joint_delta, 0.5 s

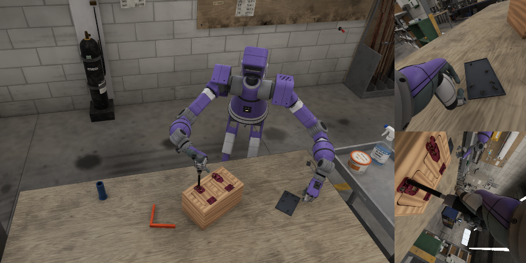R joints 88 29 -31 63 96 -59 -131, 738 -150 304, 90 27 -33, -31 95 -6, 0, tips 65 96 78, 21 30 72, 6 27 61, -11 24 57. L joints 36 53 -6 83 75 -55 -9, 512 400 36, -2 -27 -96, -100 9 -1, 7, tips 17 -31 106, 18 -63 108, 7 -43 74, -10 -40 66. Torso joints 417. Base. Camera 1686 42 1386, -75 -17 -64, -25 97 3

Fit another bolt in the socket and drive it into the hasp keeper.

R494506502514500502504500t500499502i500500495m500503498r500503494 L499500501501501501500500t501501501i500500501m500500500r500500500 B500500500
